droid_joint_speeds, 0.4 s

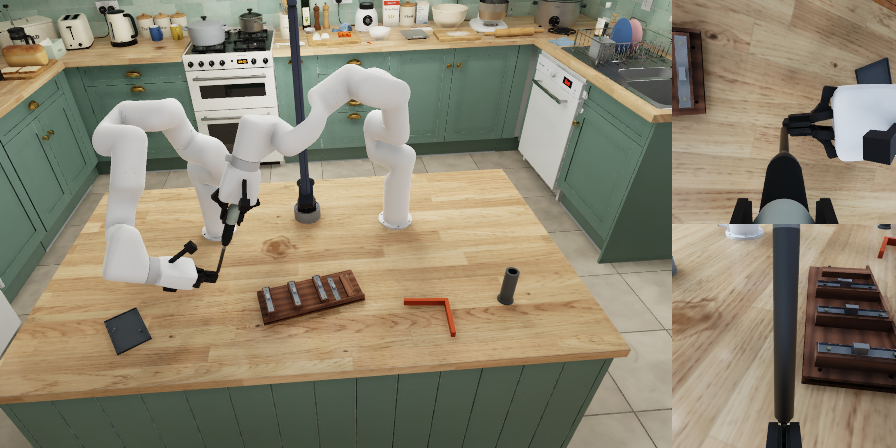R joints -32 22 13 122 39 83 -151, 428 -292 109, -30 82 -49, 94 35 1, 2. L joints 46 12 12 98 1 48 71, 392 -196 299, 16 -34 -93, 22 -90 37, 34. Camera 1444 44 1028, -80 4 -60, 7 100 -3

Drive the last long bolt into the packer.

[0.00, 0.00, 0.00, 0.00, 0.00, 0.00, 0.00, 1.00, -0.07, -0.01, 0.08, 0.04, -0.02, -0.05, -0.72, 1.00]
